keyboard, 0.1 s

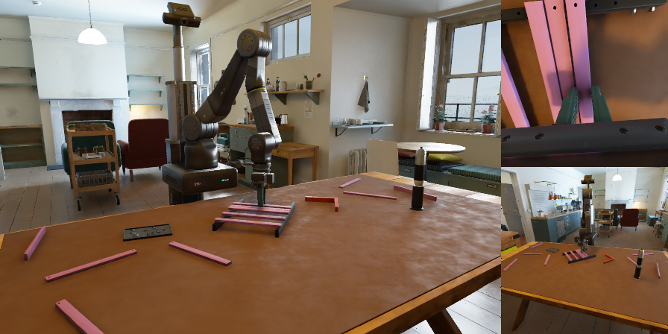R 36 371 1240, 0 100 -1, 29 1 96, 19. Base. Camera 415, 0 19 98, 100 1 0

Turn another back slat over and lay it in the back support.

> z14
